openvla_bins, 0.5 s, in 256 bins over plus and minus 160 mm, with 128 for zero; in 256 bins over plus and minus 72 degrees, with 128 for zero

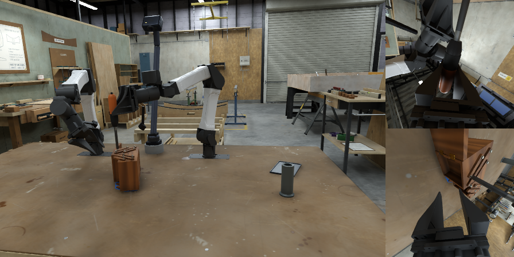R -371 79 1061, 60 79 -7, 79 -61 -2, 40. L -303 -59 1033, -82 24 -52, 56 17 -81, 29. Camera 419, -3 -98 -21

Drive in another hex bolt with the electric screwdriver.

128 128 128 128 128 128 137 128 130 128 128 128 128 66
